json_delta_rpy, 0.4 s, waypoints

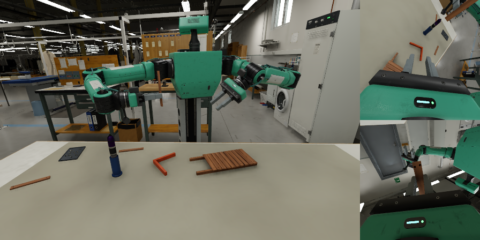R 548 -310 372, -11 99 2, -99 -11 -6, 19. L 575 -66 316, -4 -80 -60, -84 -29 45, 32. Base. Camera 1267 -374 515, -92 19 -33, 22 98 -4

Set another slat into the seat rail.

{"right": {"position": {"x": 1.0, "y": 80.2, "z": -42.7}, "rotation": {"roll": 14.1, "pitch": 14.8, "yaw": 2.9}, "grip": 0.00}, "left": {"position": {"x": -0.1, "y": -17.1, "z": 3.3}, "rotation": {"roll": -2.1, "pitch": -2.3, "yaw": -0.8}}}
